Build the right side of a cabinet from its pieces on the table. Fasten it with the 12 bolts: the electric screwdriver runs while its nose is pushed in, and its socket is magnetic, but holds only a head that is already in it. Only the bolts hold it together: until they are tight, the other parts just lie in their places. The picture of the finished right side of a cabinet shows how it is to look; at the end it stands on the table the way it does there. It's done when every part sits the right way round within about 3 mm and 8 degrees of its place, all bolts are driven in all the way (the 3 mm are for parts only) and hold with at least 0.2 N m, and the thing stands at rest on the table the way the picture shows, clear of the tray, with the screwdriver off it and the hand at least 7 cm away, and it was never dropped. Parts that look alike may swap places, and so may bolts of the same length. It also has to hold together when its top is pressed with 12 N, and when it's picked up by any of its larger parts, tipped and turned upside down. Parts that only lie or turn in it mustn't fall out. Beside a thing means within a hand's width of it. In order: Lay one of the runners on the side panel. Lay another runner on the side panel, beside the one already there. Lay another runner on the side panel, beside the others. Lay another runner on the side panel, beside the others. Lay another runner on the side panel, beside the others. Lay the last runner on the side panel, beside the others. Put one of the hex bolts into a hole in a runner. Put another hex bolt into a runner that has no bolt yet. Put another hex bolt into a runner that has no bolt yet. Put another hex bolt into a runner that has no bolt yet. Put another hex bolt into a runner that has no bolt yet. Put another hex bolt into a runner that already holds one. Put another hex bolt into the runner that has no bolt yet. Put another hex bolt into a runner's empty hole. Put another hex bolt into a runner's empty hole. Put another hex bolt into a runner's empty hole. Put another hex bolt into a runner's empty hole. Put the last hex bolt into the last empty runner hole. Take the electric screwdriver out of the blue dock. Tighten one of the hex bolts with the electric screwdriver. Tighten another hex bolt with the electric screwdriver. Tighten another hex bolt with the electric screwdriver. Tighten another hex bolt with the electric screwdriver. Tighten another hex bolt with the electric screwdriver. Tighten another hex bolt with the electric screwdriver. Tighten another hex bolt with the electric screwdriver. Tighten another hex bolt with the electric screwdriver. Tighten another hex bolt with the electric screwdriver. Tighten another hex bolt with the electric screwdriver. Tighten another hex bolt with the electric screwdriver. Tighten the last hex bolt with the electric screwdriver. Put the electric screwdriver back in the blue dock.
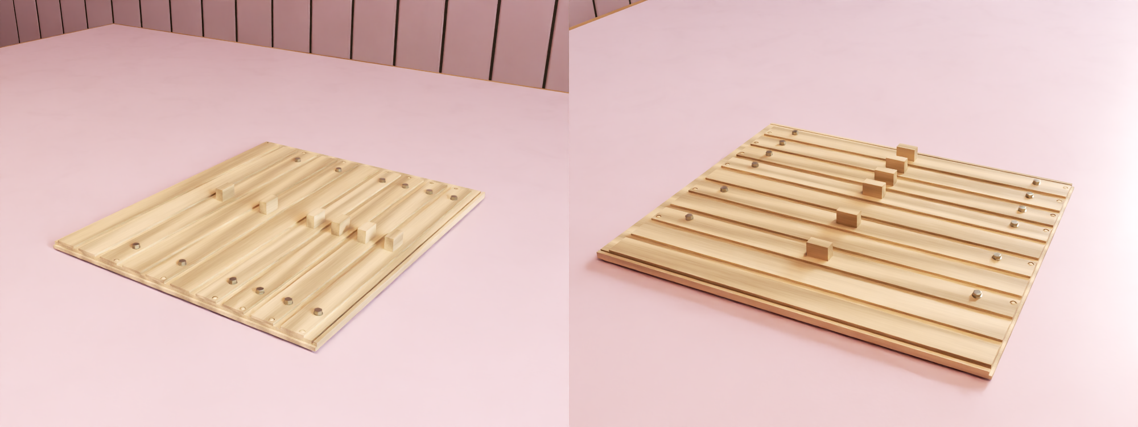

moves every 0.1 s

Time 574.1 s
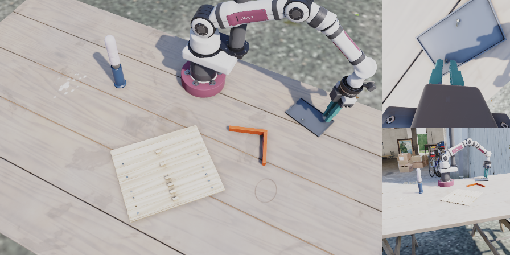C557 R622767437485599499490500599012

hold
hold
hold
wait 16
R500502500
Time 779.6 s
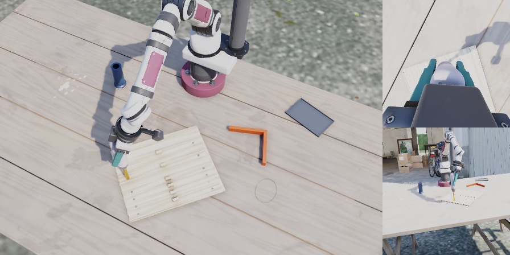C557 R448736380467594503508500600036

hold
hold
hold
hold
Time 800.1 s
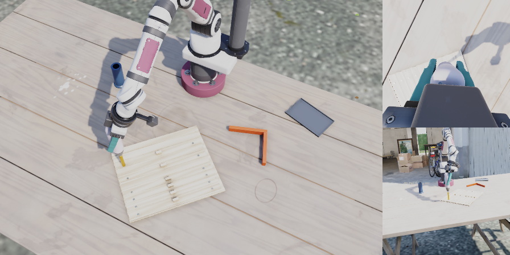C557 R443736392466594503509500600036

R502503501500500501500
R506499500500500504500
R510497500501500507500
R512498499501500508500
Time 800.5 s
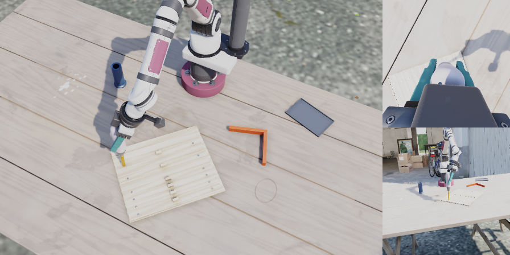C557 R446735391456590503509501600035

R513499499501500508500
R515501499501500508500
R516502500501500509500
R516502500501500508500
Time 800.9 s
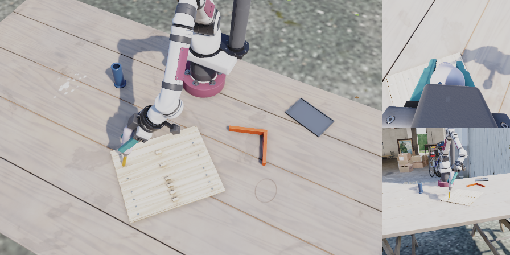C557 R452735391442582504509501600036

R515503499501500508500
R515503499500501508500
R513504499500500507500
R510504499500500505500
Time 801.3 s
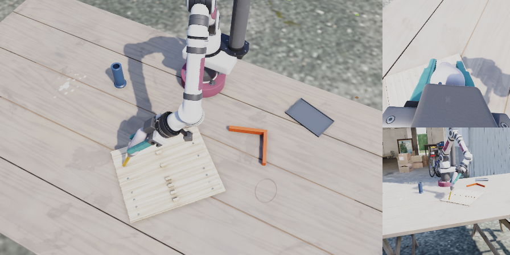C557 R458737390428570506509501600036

R508503499500500504500
R505499499500500501500
R502495501500500497500
R500489503500500493500
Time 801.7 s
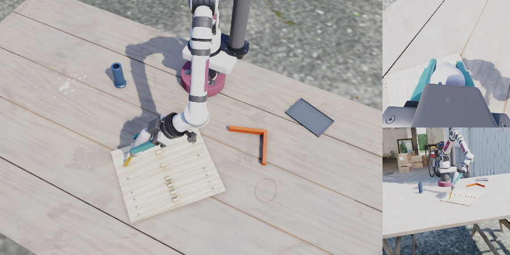C557 R460736391428570506509501600036

R501487506499500490500
R507489508499500490500
R516491511500501491500
R525492514500501492500
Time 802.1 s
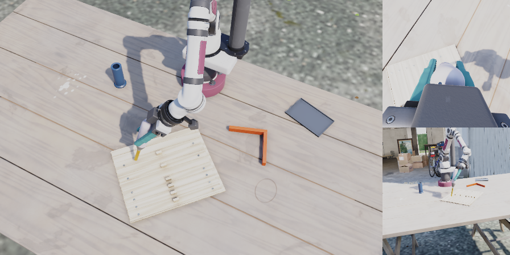C557 R463731394439579505509501600036

R532492516500500493500
R534494517500500493500
R535496518500501493500
R538497518500501493500
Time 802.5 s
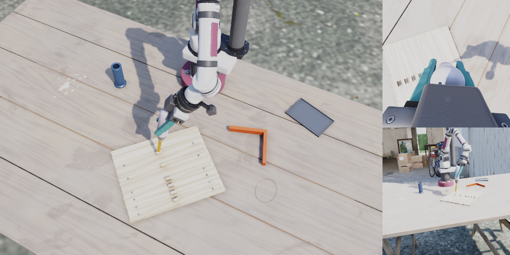C557 R480729402448585504509501600036

R541499519500500493500
R542500520500500493500
R539500519500500494500
R531500515500500494500
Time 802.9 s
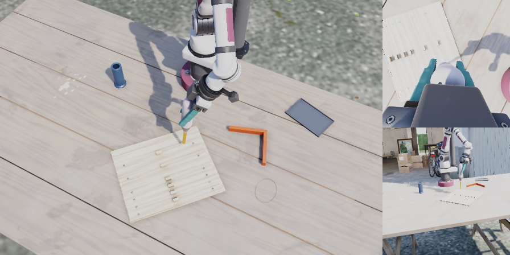C557 R496729409455589503509501600036

R520500511501501493500
R509501507500501493500
R501501504500500494500
R499500501500500497500
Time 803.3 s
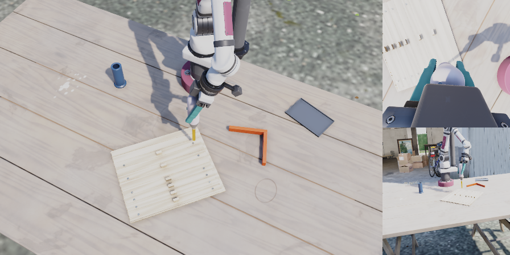C557 R501729413465593503509500600036

R500499500
hold
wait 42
R500500500
R499504499
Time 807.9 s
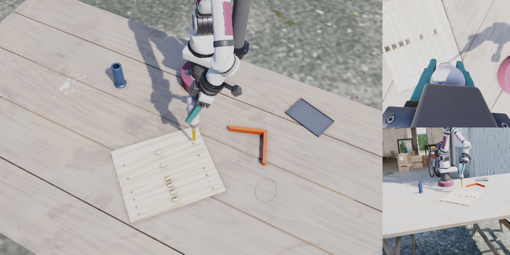C557 R501729413464593503509500600036

R498506498
R499506499
R500504500
R500503500
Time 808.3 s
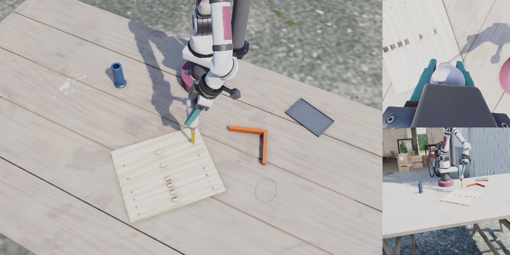C557 R500732412464593503510500600036

R500503500
R500502500
R500501500
R500501500
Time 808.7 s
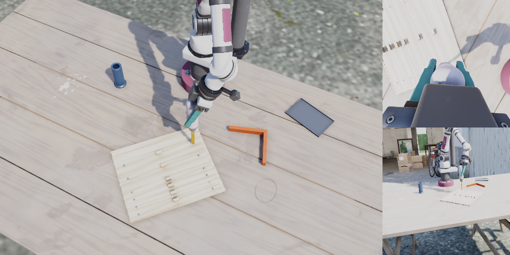C557 R500734412464593503509500600036

R501501500
R501502500
R500503500
R500503500
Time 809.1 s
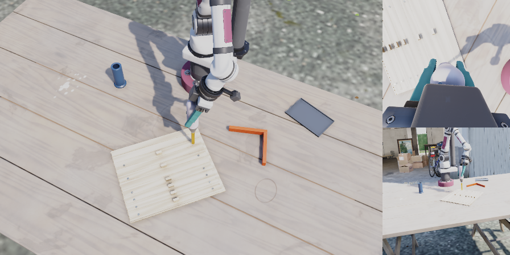C557 R500734412464593503509500600036

R500504500
R500505500
R500504500
R500503500
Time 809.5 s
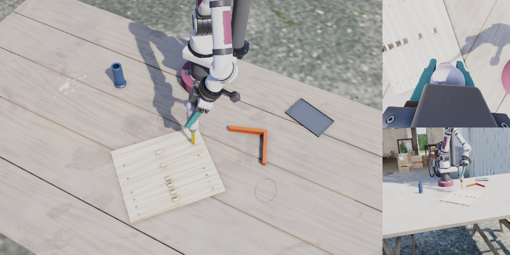C557 R500735412464593503509500600036

R499503500
hold
hold
R500503501
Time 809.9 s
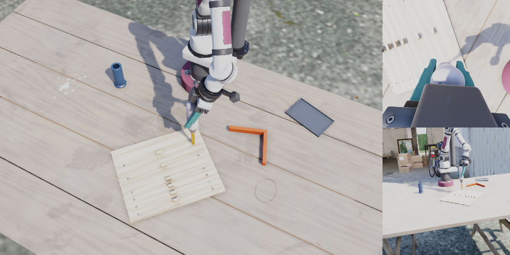C557 R500735412465593503509500600036

hold
hold
hold
hold
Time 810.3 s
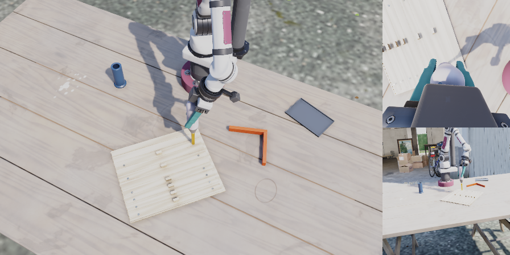C557 R500736412464593503509501600036

hold
hold
R500503500
hold
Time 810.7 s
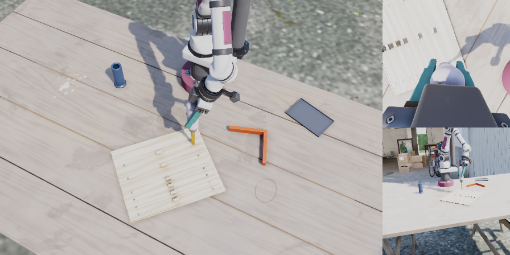C557 R500736412464593503509500600036

hold
hold
R500503500
hold
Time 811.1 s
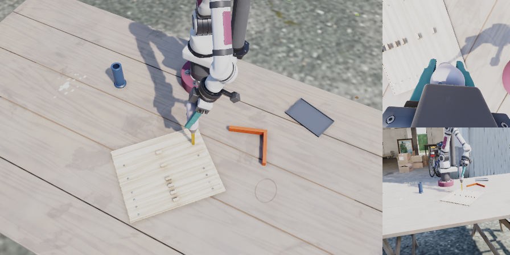C557 R500736412464593503509500600036

hold
hold
R500503500
hold
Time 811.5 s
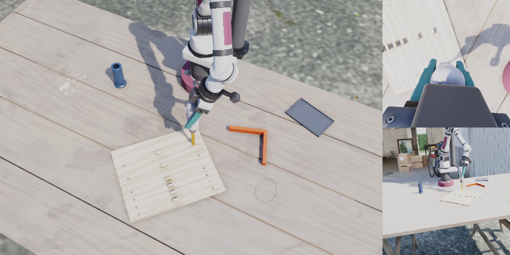C557 R500736412464593503509500600036

R500504500
hold
hold
hold
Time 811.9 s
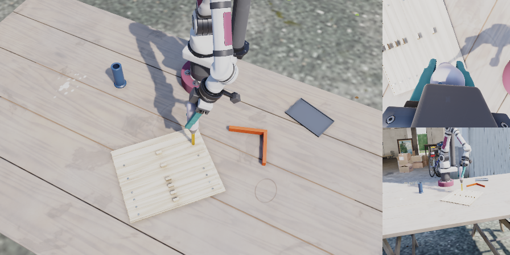C557 R500736412464593503509500600036

hold
hold
hold
hold
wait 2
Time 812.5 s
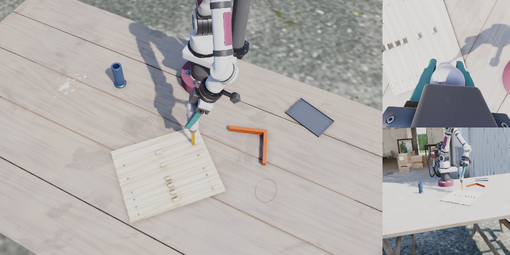C557 R500736412464593503509500600036

hold
hold
hold
hold
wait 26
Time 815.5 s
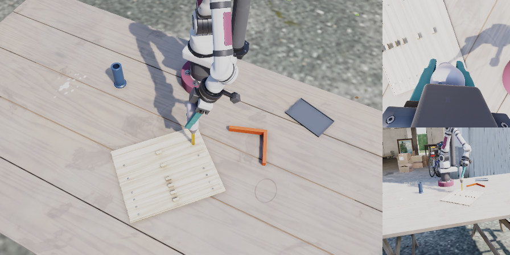C557 R500736412464593503509500600036

hold
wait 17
R501502500500500500500
R505498500500500504500
R510496499501500507500
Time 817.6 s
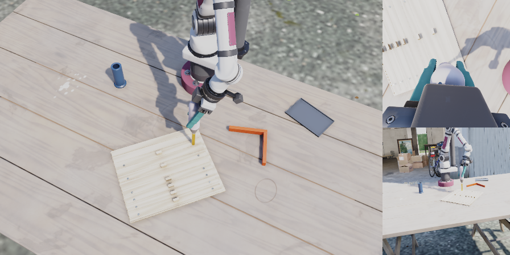C557 R502735412459591503509500600036

R513499499501500509500
R514499499501500509500
R515500498501500508500
R515501498501500509500
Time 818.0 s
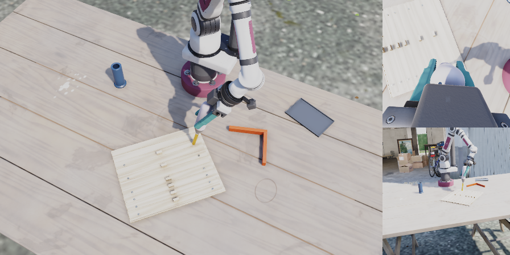C557 R507735411446584505509500600036

R515501499501500510500
R514502499500500509500
R514503499500500509500
R512503498501500508500
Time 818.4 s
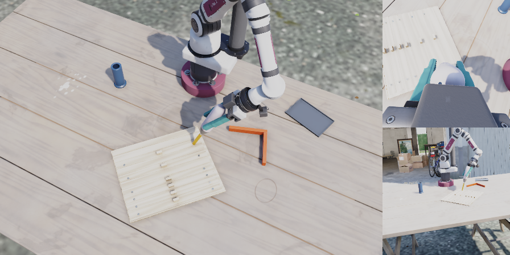C557 R514736411432573506510501600036

R510504498501500506500
R508503499500500505500
R505499500
R501495499500500498500
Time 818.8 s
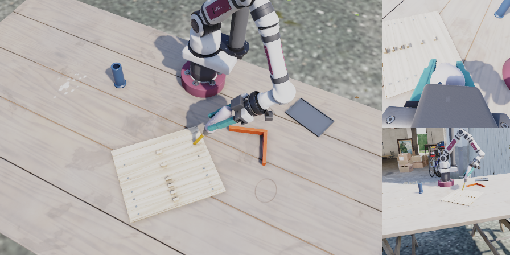C557 R517736411426567507510501600036

R495490497499501494500
R490487493499501489500
R485486487499500483500
R481487483498500480500
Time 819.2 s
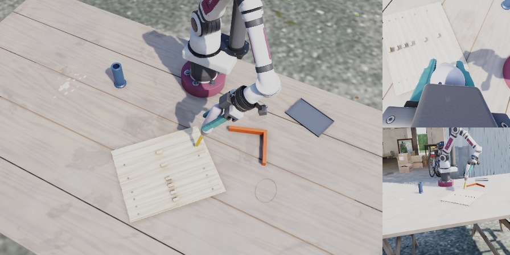C557 R513732407438579507511500599036

R481489482497500480500
R484492485498499483500
R489496491498499489500
R493499496499500494500
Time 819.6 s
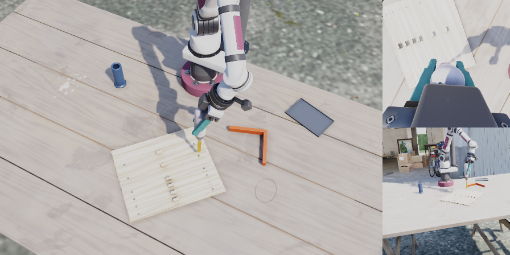C557 R505729401462592504510500599036

R497500499
hold
hold
hold
hold
R500499500
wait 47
R500500500
